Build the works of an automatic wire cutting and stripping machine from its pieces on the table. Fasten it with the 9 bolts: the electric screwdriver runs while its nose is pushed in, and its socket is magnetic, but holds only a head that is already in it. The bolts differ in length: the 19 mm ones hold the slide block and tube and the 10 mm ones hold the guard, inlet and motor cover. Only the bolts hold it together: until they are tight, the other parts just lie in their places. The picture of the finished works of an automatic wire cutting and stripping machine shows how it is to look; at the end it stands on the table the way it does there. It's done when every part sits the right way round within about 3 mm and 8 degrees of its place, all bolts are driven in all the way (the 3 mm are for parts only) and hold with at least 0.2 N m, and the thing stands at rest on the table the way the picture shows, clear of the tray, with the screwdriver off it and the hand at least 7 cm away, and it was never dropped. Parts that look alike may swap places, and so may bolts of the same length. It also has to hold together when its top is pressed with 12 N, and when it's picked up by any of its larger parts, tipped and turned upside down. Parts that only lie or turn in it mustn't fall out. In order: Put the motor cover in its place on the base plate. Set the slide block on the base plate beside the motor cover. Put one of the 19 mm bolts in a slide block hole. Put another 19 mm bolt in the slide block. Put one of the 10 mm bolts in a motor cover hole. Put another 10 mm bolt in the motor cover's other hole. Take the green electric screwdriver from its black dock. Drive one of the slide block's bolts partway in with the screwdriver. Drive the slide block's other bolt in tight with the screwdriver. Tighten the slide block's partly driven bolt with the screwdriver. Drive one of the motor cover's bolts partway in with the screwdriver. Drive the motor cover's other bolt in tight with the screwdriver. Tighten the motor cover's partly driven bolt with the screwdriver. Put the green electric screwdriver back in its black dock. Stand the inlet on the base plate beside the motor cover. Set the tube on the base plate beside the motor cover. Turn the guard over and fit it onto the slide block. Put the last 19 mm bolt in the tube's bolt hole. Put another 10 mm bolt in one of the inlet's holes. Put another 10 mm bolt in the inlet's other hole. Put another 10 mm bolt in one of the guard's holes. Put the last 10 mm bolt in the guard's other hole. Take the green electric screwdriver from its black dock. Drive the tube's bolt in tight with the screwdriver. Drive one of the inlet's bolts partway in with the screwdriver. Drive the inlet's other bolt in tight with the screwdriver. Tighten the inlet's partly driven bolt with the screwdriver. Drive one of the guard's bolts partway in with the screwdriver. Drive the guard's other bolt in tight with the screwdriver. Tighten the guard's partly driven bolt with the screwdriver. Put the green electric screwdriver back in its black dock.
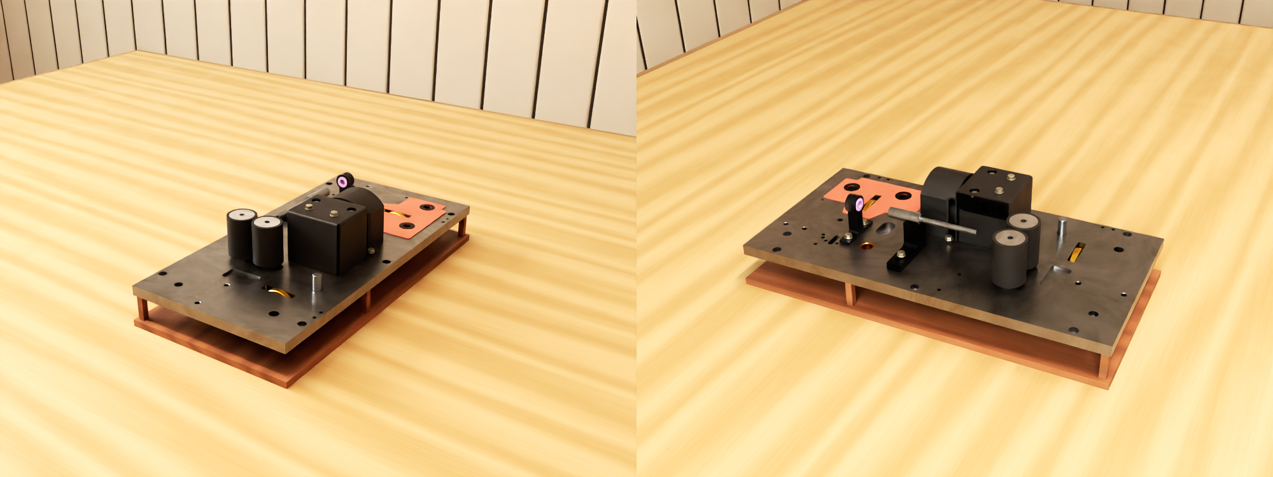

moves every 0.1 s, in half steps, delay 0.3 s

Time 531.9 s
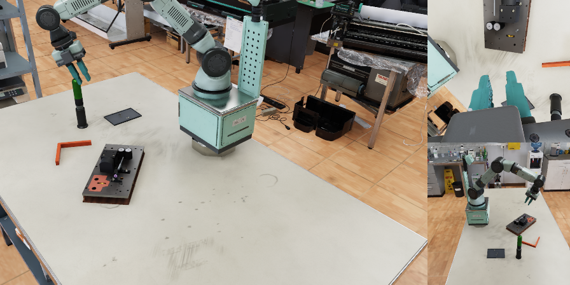C533 R396648573538592501408538487021e447572599

R487494582523552486505
R492510579523550486500
R495522582524548484500
R498536581522548484500
R500546580521548486500
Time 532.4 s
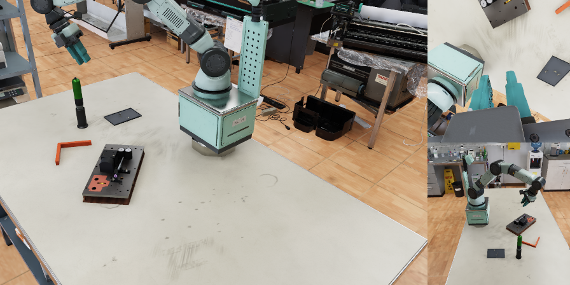C533 R391640594549587497420546538022e443575606

R505556579523546486500
R506564573524544484500
R508570569521542486500
R509576570519540485500
R511578566519538485500
